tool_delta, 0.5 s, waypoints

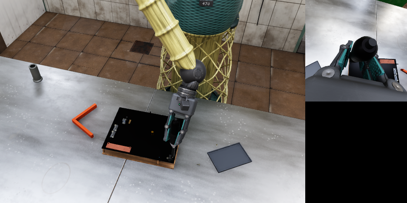R 70 810 597, -27 77 -59, -90 1 43, 29. Base. Camera 1762, 0 73 69, 100 0 0

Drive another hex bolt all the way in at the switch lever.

R495500506500500500471 B500500500
